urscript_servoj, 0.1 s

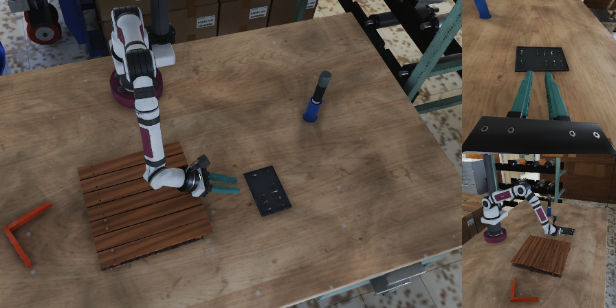R joints 4 61 90 56 74 11, 463 177 58, 10 86 -50, 99 -11 2, 22. Camera 1003 -117 1210, -47 24 -85, 32 94 8
servoj([0.0689, 1.0617, 1.5698, 0.9704, 1.2856, 0.2006])
rq_move(184)

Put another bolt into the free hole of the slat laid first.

servoj([-0.0252, 1.0773, 1.5729, 0.9854, 1.2636, 0.2095])
